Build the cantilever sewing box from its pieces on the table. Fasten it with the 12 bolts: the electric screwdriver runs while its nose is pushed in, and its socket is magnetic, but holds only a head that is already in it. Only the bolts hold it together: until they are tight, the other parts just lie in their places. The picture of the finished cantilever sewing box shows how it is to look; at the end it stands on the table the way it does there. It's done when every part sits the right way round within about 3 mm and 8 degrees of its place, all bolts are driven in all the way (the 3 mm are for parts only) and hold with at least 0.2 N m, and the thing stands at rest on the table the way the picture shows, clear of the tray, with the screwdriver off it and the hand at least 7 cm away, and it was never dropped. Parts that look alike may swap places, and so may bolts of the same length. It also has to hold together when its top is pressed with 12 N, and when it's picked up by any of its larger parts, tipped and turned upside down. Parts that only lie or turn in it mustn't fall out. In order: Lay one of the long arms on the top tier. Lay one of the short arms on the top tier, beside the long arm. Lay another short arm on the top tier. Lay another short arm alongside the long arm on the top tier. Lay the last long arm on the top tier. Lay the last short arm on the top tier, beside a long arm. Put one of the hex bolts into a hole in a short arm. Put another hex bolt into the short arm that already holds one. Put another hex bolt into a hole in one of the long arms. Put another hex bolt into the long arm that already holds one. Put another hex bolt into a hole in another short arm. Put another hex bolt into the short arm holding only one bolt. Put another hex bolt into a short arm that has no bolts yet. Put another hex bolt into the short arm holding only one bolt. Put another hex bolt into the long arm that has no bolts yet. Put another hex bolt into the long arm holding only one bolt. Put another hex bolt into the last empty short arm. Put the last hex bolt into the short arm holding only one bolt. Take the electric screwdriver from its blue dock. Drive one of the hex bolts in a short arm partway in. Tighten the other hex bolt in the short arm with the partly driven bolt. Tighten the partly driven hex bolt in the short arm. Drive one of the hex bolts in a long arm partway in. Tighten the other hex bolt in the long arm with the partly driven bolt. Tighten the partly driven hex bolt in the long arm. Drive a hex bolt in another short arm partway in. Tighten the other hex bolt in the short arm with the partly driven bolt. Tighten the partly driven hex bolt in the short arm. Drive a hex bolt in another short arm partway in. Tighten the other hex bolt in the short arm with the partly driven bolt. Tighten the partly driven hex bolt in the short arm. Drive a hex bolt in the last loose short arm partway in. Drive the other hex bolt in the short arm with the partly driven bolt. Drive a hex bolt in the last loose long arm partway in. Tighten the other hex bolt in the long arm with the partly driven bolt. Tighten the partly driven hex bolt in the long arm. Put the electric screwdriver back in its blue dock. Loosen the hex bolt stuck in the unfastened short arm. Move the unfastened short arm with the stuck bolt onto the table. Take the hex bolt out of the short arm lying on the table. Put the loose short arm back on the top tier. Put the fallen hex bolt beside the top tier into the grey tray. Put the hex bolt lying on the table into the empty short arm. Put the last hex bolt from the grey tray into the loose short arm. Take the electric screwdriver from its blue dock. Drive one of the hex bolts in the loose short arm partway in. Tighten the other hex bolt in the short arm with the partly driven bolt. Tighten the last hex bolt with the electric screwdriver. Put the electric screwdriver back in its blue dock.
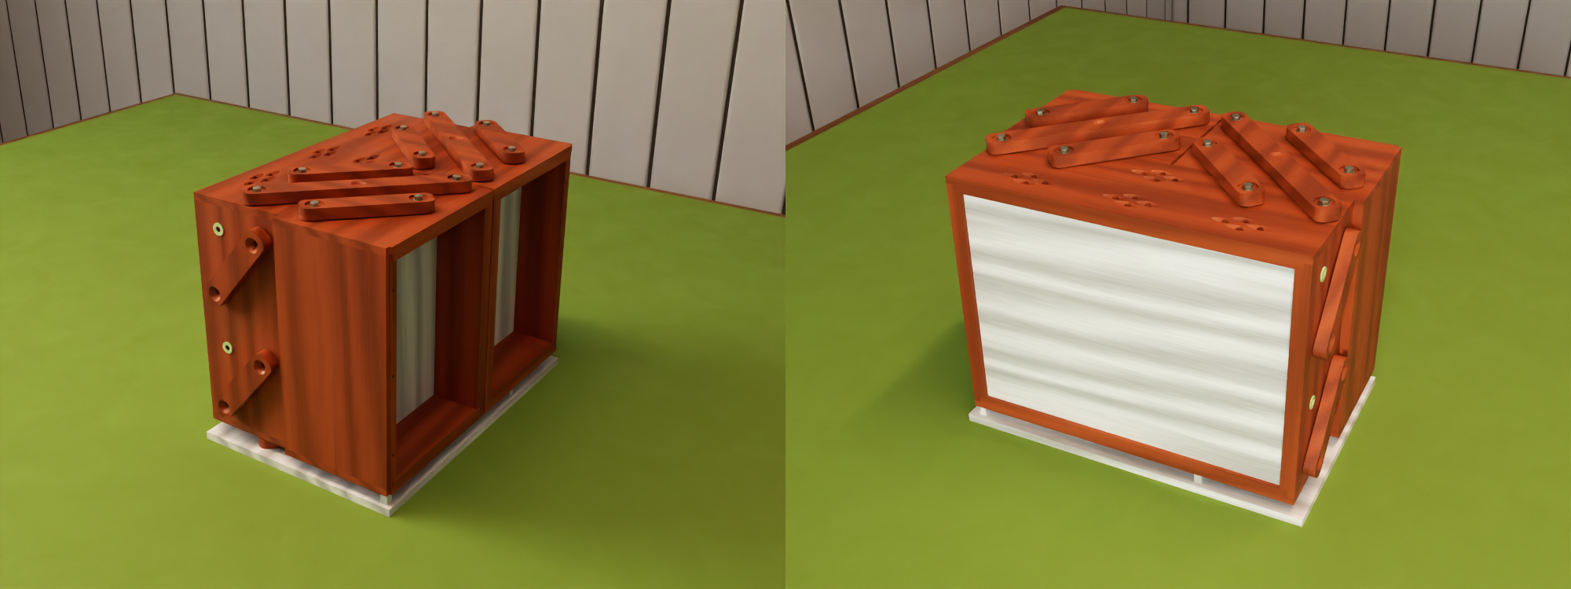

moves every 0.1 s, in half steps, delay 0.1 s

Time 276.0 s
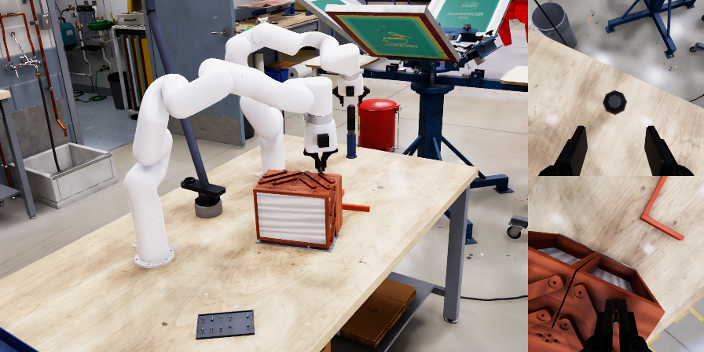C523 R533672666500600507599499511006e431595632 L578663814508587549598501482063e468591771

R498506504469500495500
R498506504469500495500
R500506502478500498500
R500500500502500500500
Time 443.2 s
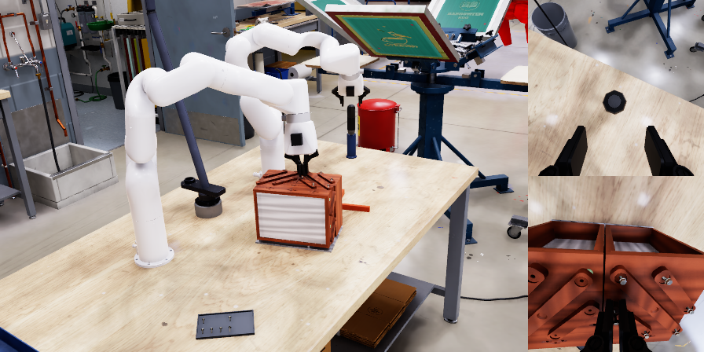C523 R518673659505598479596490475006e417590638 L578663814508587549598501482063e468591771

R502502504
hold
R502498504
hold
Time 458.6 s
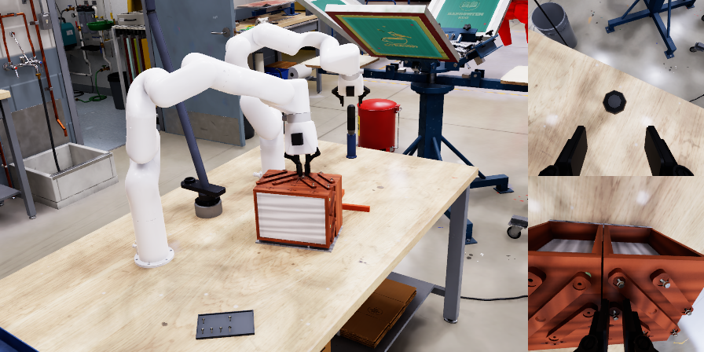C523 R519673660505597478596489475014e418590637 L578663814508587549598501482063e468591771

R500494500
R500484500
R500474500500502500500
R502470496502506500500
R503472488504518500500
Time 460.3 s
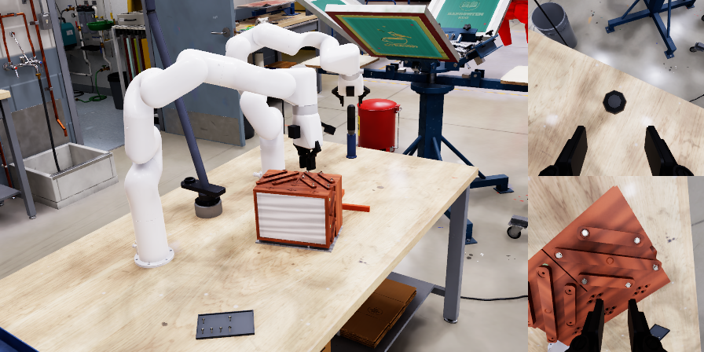C523 R521661645501599490552491415026e416589634 L578663814508587549598501482063e468591771

R501500468503538492500
R497500466505538489500
R494504462505540489500
R490504459503538488500
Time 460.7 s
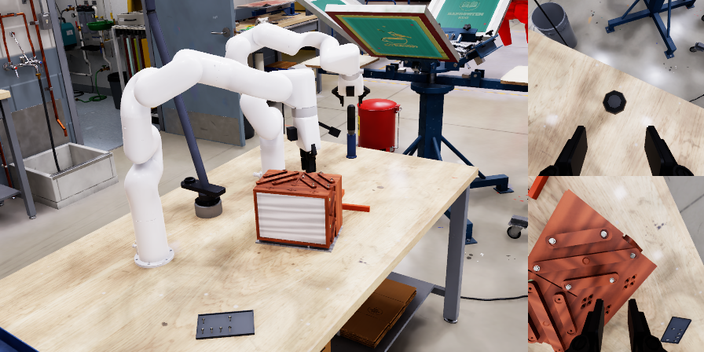C523 R521661639505600492527491404026e413588633 L578663814508587549598501482063e468591771

R488506459503538488500
R486512455501538486500
R485514451501536486500
R481516452498536484500
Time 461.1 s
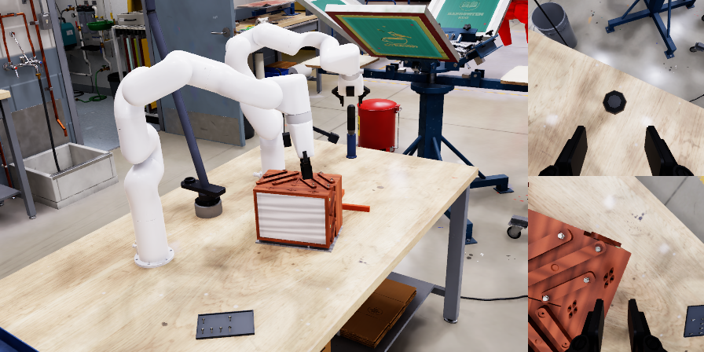C523 R519663630511599492499492400026e406587632 L578663814508587549598501482063e468591771

R477518444498538484500
R475520446498536482500
R472522442496534482500
R468526439494534482500
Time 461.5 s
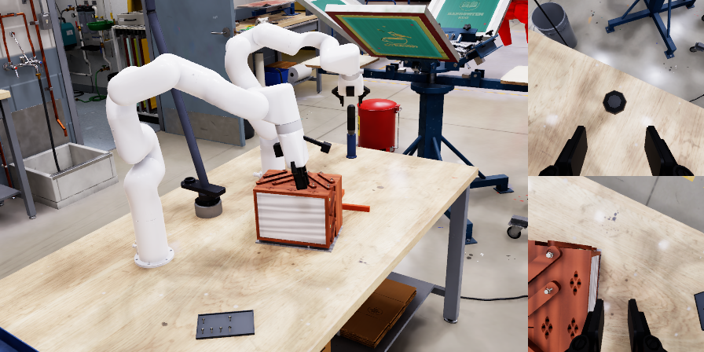C523 R515666620520597487472493404026e398586632 L578663814508587549598501482063e468591771

R466528439492534483500
R463532431492536481500
R463534433490532481500
R457536428488534481500
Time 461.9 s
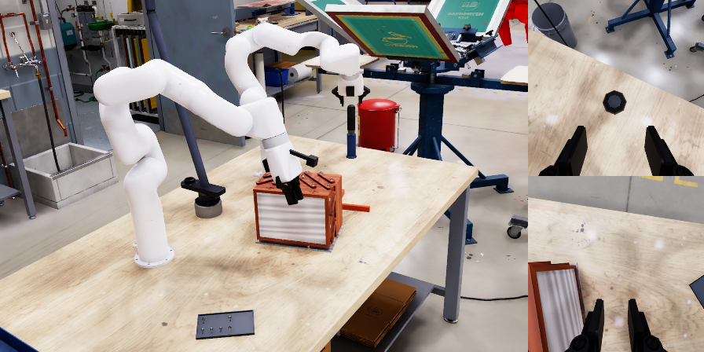C523 R508672607527593477449494414026e391587633 L578663814508587549598501482063e468591771

R455538428486532481500
R450538422486532481500
R451540424484532483500
R448542419482534484500
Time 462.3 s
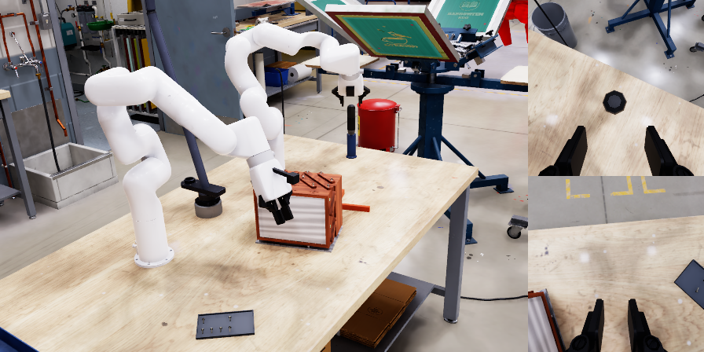C523 R499680592532587462430495429026e387587636 L578663814508587549598501482063e468591771

R448544423480530484500e525498512
R442548417480532484500
R442546421481530486500
R442550419479532488500
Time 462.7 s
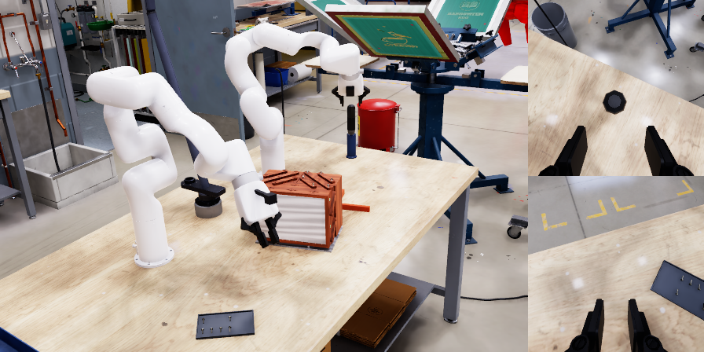C523 R488689575531577444415496448026e391587639 L578662814508587549598501482063e468591771

R446548419477532488500
R446550417477532490500
R446546417475532490500
R444550417475532492500
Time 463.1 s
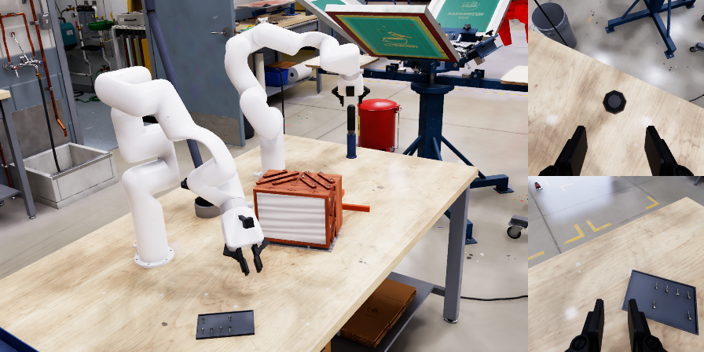C523 R476699559523565428405498468026e400586632 L578663814508587549598501482063e468591771

R444554419475532494500
R451554426476528496500
R456558440480524498500
R472548464486516499500
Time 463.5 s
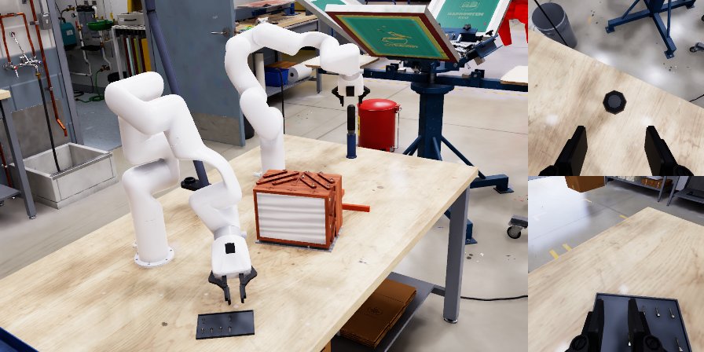C523 R465710543509552415401499489026e411590617 L578663814508587549598501482063e468591771

R490532483492508499500
R500516498
hold
hold
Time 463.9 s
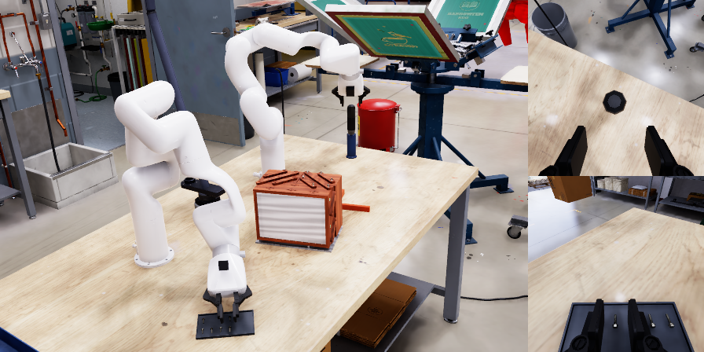C523 R461718538504547412400500496026e418594608 L578663814508587549598501482063e468591771

hold
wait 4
R500500498
hold
hold
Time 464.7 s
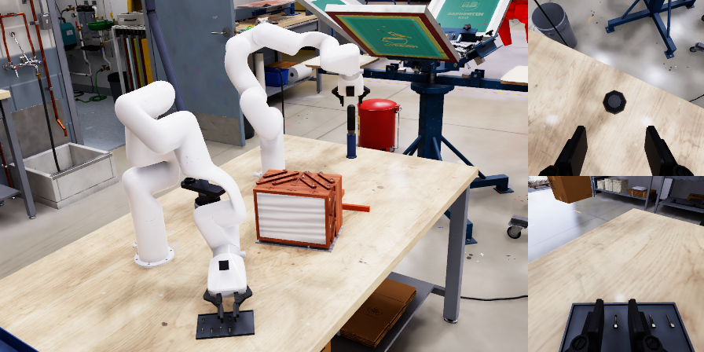C523 R461718538503547412400500496026e418594608 L578663814508587549598501482063e468591771

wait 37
R500500500500500500484
R502504500
R502508500
R502512502
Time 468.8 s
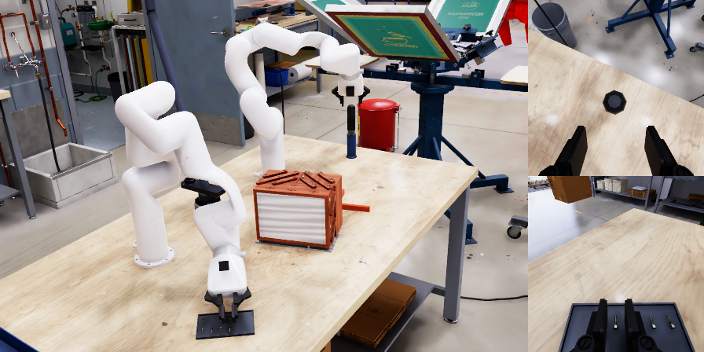C523 R461718538503547412400500496014e418594608 L578663814508587549598501482063e468591771

R500512500
R500512500
R500510500
R500510502
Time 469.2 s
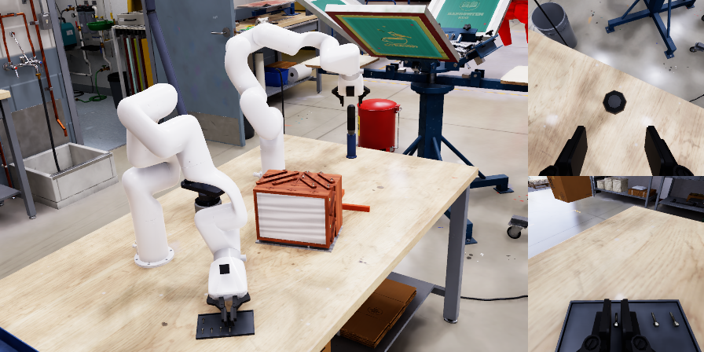C523 R461720538503547412400500496010e420595606 L578663814508587549598501482063e468591771

R500510502
R500506500
R500504498
R500504500
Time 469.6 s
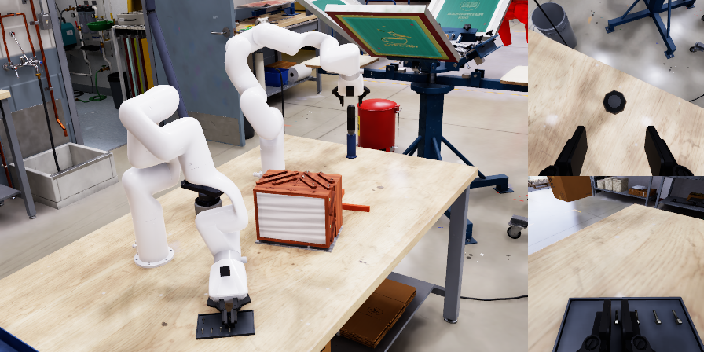C523 R461722538504547412400500496010e421596605 L578663814508587549598501482063e468591771

R500504500500500500490
R500500500
hold
hold
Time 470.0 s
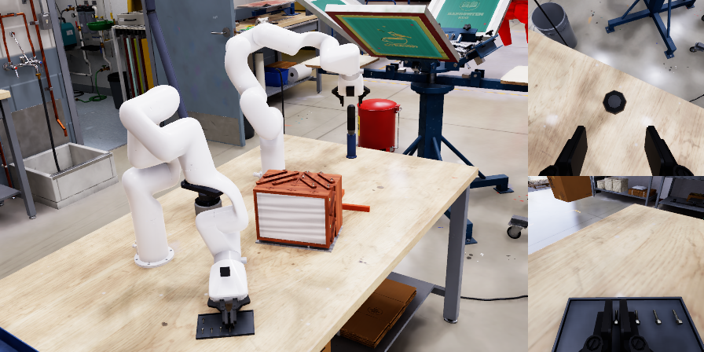C523 R461722538504547412400500496007e421597604 L578663814508587549598501482063e468591771

hold
hold
hold
hold
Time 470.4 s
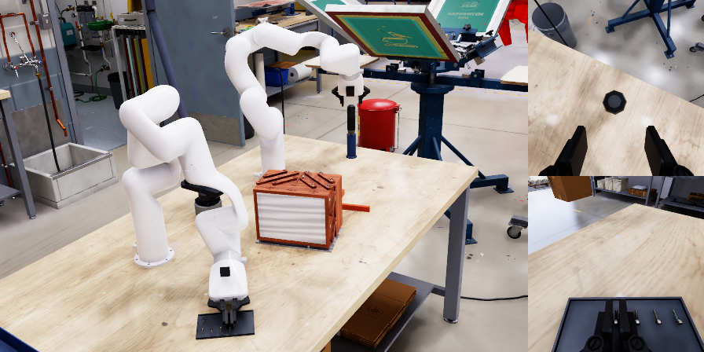C523 R461722538504547412400500496006e421596604 L578663814508587549598501482063e468591771

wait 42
R500494500
R500486502
R502476504
R505468512502500500500
R513456533508500501500
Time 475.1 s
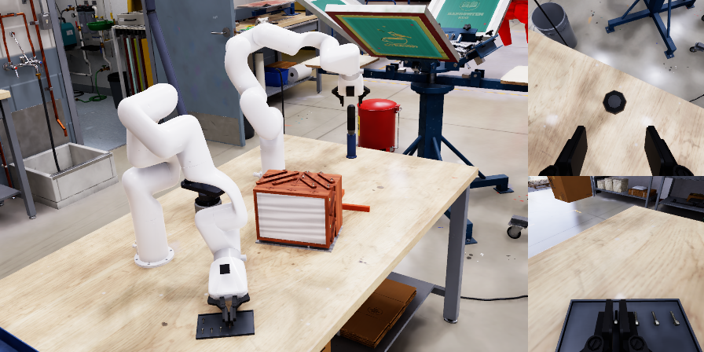C523 R461720538504547412400500496006e419595607 L578663814508587549598501482063e468591771

R524444558514500501500
R533438575518498500500
R534438581520498502500
R534442583520500502500
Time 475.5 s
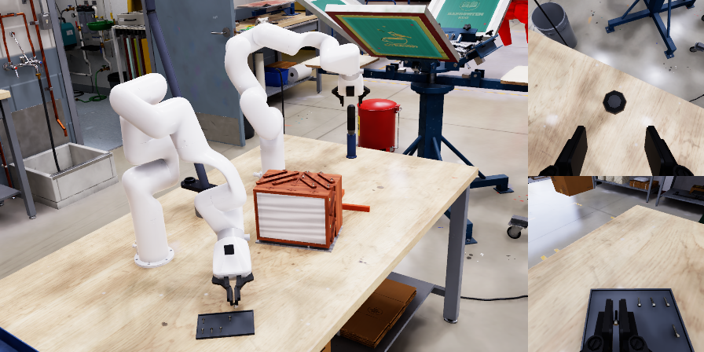C523 R465709549504553416400500495006e411589620 L578663814508587549598501482063e468591771

R536442587520500502500
R536444587520500502500
R536442585520498502500
R536442587522498502500
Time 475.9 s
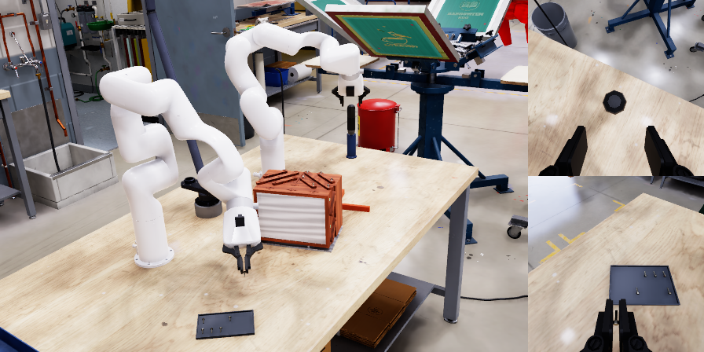C523 R472697566504564423400499495006e398586635 L578663814508587549598501482063e468591771

R539442589522498502500
R539444591522500502500
R537448589520500502500
R539446593520500502500
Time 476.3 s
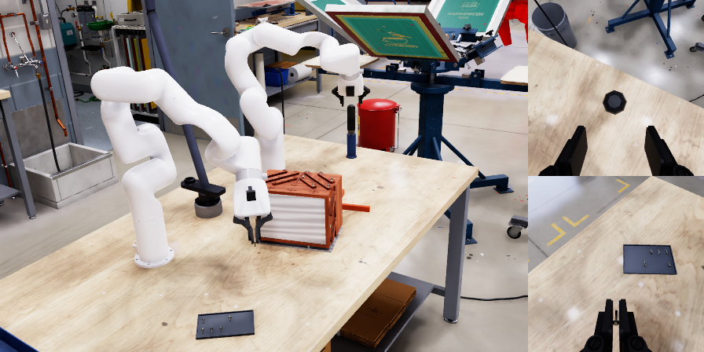C523 R480686583504575434400499493006e388588643 L578663814508587549598501482063e468591771

R537448591522500504500
R541448594522498504500
R539448595522500504500
R539450595522500504500
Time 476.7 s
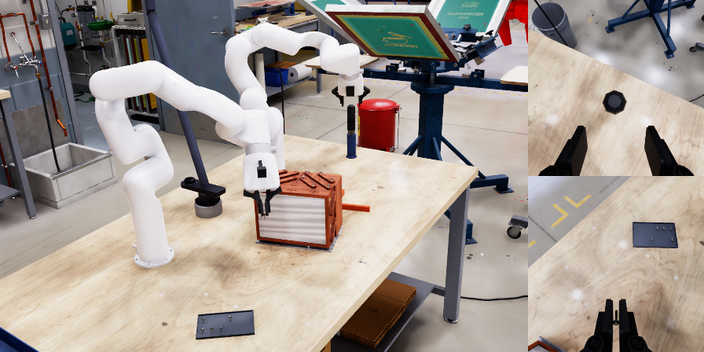C523 R487675602504583445400499492006e385588643 L578663814508587549598501482063e468591771

R539448595522500504500
R539456595522498504500
R539460595522498504500
R540466599522500504500
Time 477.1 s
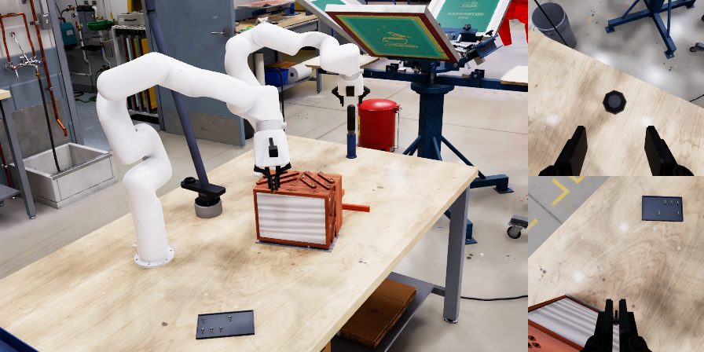C523 R495665621503591458400499491006e389587641 L578662814508587549598501482063e468591771

R540474601522500504500
R540490601522498504500
R542502602524498504500
R537518593522498504500
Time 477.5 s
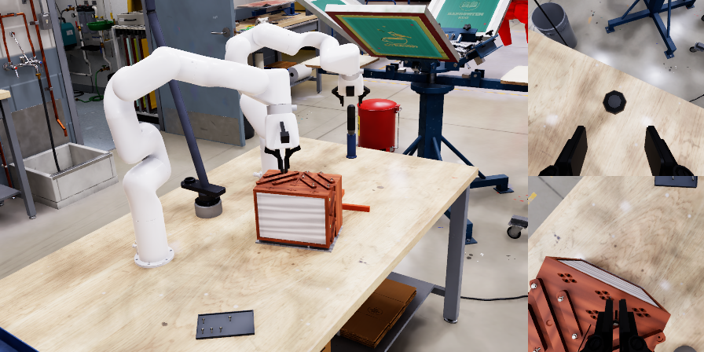C523 R503659642501596472401498490006e398587638 L578662814508587549598501482063e468591771

R534526581520500502500
R521532554512500501500
R510530525506500499500
R503518508
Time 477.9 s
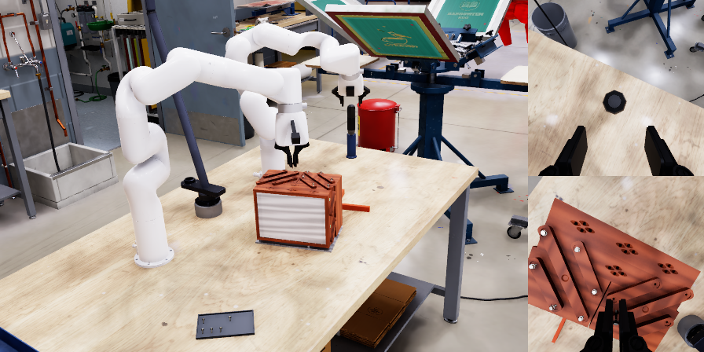C523 R509664658499599485401497489006e409588635 L578663814508587549598501482063e468591771

R500508500
hold
hold
hold
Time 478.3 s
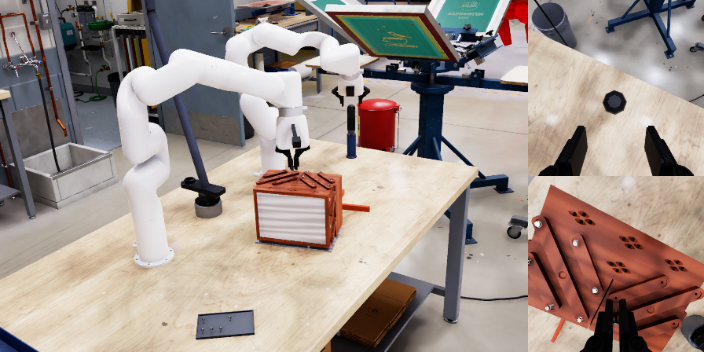C523 R510667659499599486401498489006e410588635 L578663814508587549598501482063e468591771

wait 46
R500504498
R502508496
R501510494
R501510494
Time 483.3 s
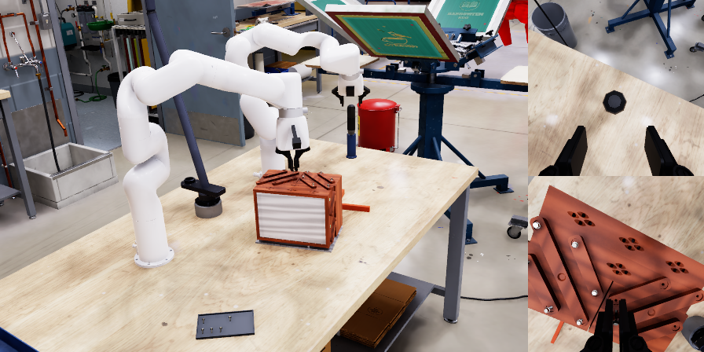C523 R510668658499599486401498489006e410588635 L578663814508587549598501482063e468591771

R500510496
R500512496
R500512496
R502510496
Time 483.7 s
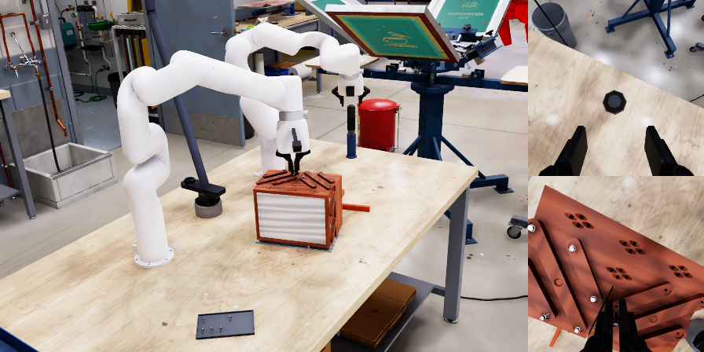C523 R510670658499599486401498489006e410588635 L578663814508587549598501482063e468591771

R500508498
R500506500
R500506502
R500504502
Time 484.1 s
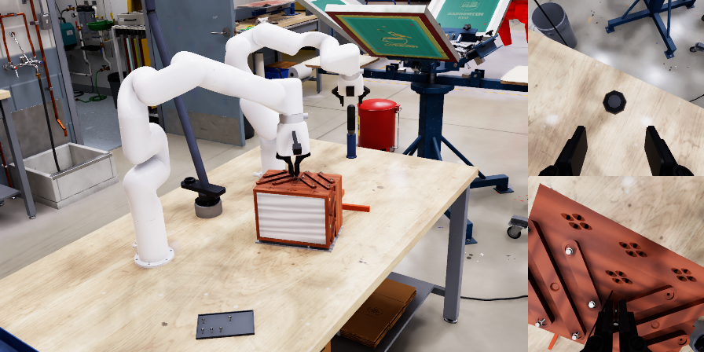C523 R510671657499599486401498489006e411588635 L578663814508587549598501482063e468591771

R500504500510500501500
R500504498522500500500
R501504494530500501500
R500502496530500501500
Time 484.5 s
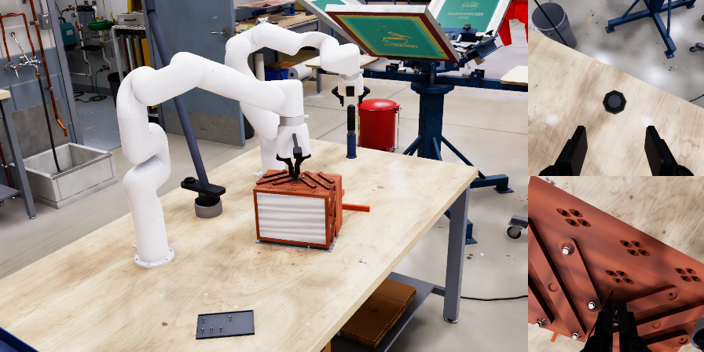C523 R510672657499600495401499489006e410588634 L578663814508587549598501482063e468591771

R499502494532500499500
R499504494532500499500
R500502496524500500500
R500502498
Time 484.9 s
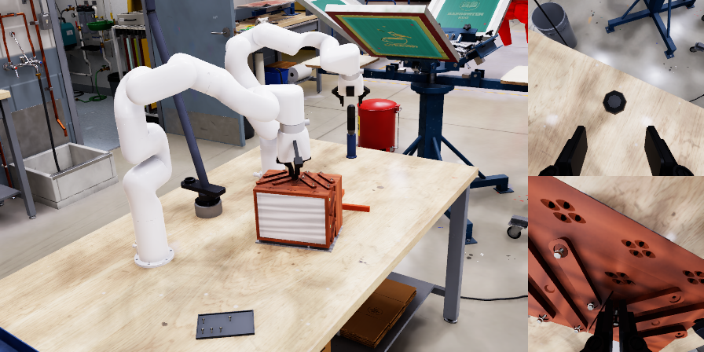C523 R510673656499599516401501488006e407587634 L578663814508587549598501482063e468591771

R500502500
hold
hold
hold
hold
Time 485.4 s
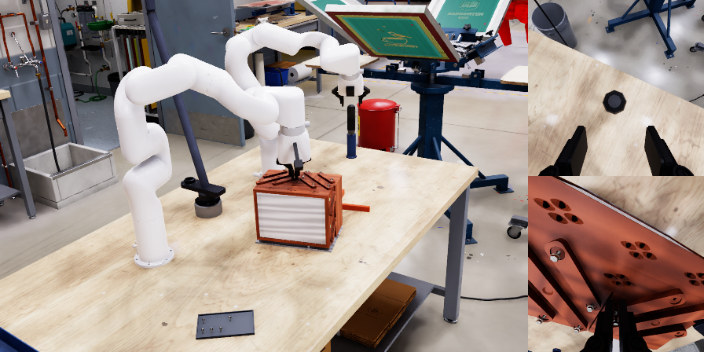C523 R510673656499598519401501488006e407587634 L578663814508587549598501482063e468591771

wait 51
R500500498500500500508
hold
R500500500500500500514
R500500500500500500508
hold
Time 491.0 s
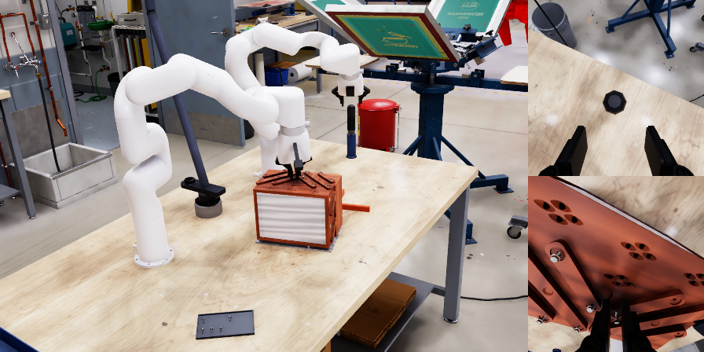C523 R510673656499598519401501488016e407587634 L578663814508587549598501482063e468591771

R500494500
R500488500
R502476498
R501472490498500500500
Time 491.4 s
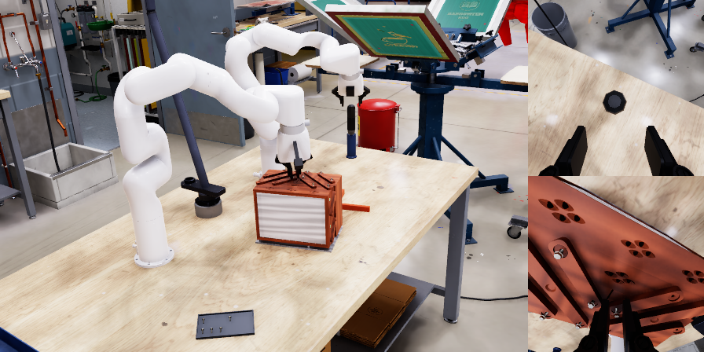C523 R510672656499598519401501488014e407587634 L578663814508587549598501482063e468591771

R506474461490500499500
R513480428480502498512
R521488402474502499500
R522494391470500499500
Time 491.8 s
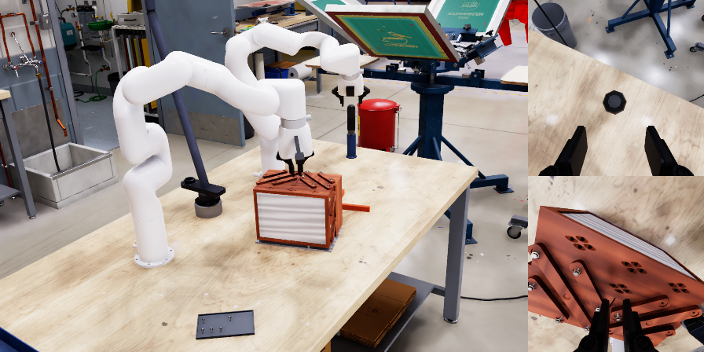C523 R512667646500600510401501489014e406587634 L578663814508587549598501482063e468591771

R521504387470500497500
R522506389470502497500
R519510388468502497500
R513514386466500497500
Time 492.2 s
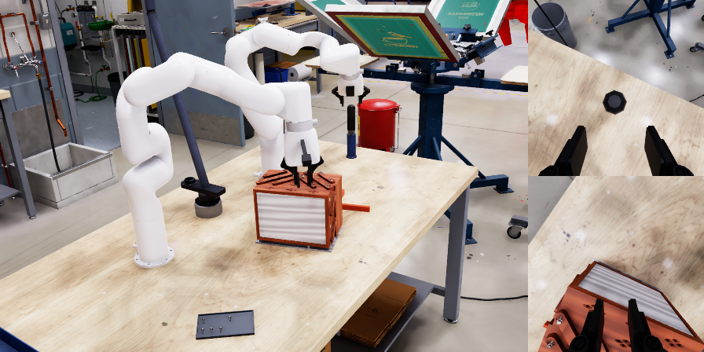C523 R516667623502599489401501490026e409588631 L578663814508587549598501482063e468591771

R501522389466500497500
R489526391466500497500
R476532398466502497500
R464534399463502495500
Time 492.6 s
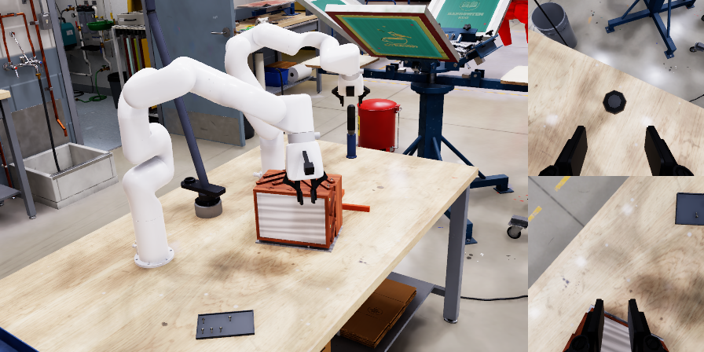C523 R516671601503594466401500490026e411588629 L578663814508587549598501482063e468591771

R453540408465500495500
R445542413468500497500
R434550420470500499500
R433548432472500497500
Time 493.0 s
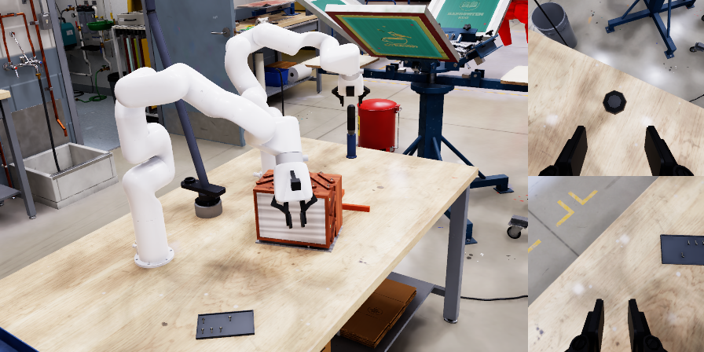C523 R506679582504584446400499491026e407587629 L578663814508587549598501482063e468591771

R424552437474500497500
R420554441474500497500
R418554446474500499500
R419554450476500498500
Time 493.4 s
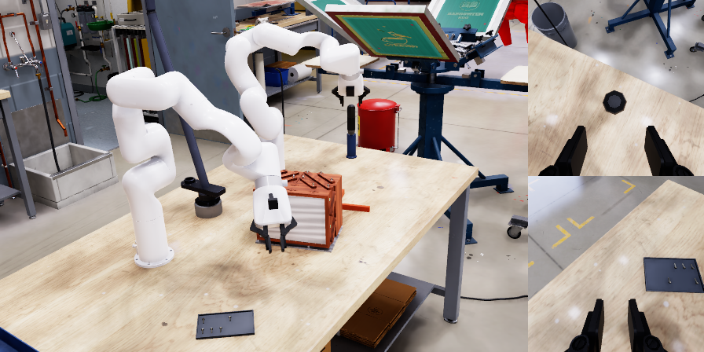C523 R491690569506572431400500491026e404587630 L578663814508587549598501482063e468591771

R419552450476500498500
R419554450476500498500
R421558447476502498500
R425560449478502498500
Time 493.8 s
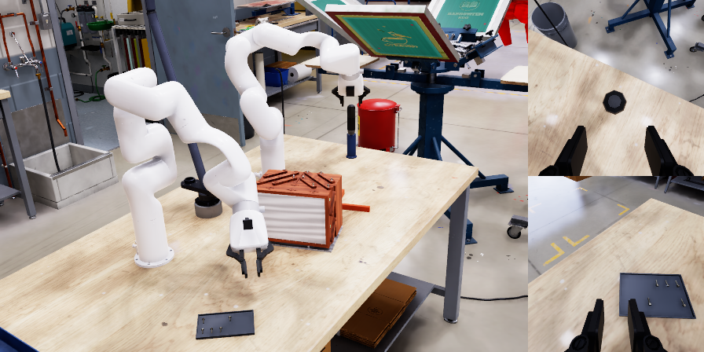C523 R475701558506560420400500492026e404587628 L578663814508587549598501482063e468591771

R431564454480500500500
R440562462482500500500
R459556476486500499500
R481544488
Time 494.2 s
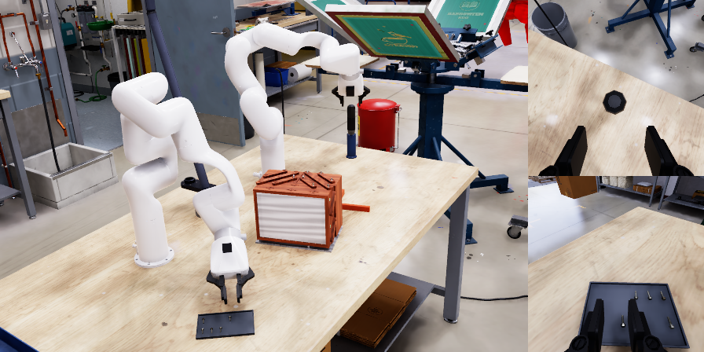C523 R461713549506549413400499493026e413589619 L578663814508587549598501482063e468591771

R498524496
hold
hold
hold
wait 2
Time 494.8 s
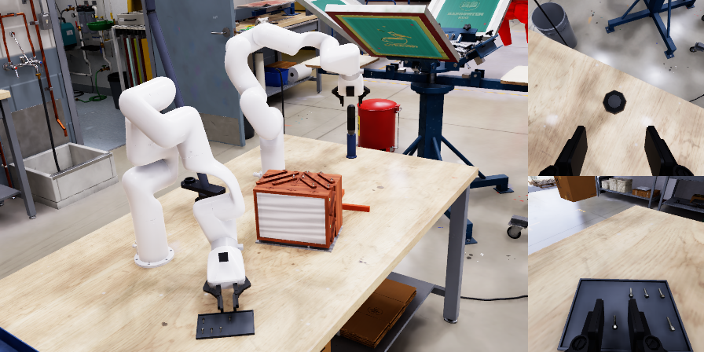C523 R460718548506547412400499493026e418592614 L578663814508587549598501482063e468591771

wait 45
R502502500500500500484
R502506500
R502510502
R502512502
R502512502
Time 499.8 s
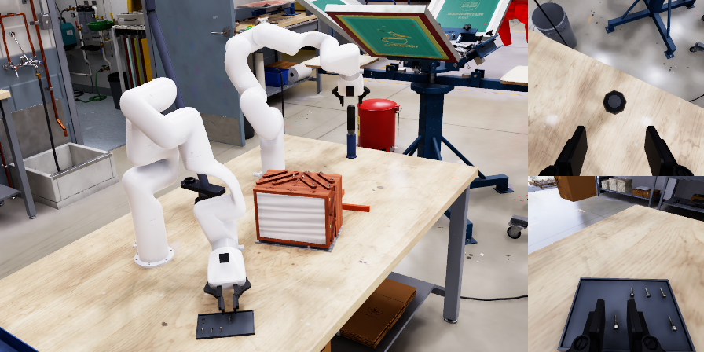C523 R460719548506547412400499493020e419593613 L578663814508587549598501482063e468591771

R500510500
R498510500
R500510500
R500508500
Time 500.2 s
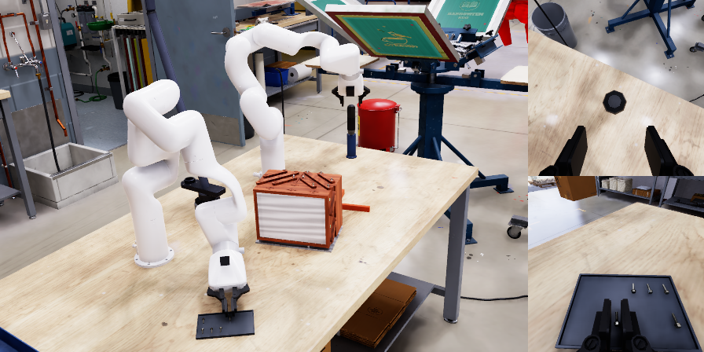C523 R461721549506547412400499493010e421594612 L578663814508587549598501482063e468591771

R500506500
R500504500
R500504500
R500504500500500500495
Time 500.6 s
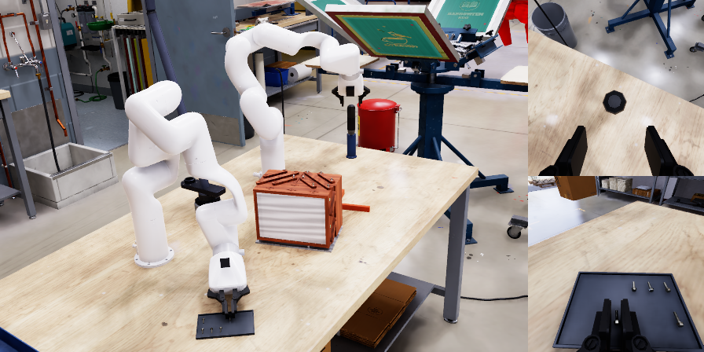C523 R461722548506547412400499493010e422595611 L578663814508587549598501482063e468591771

R500500500500500500495
R500500500500500500495
hold
hold
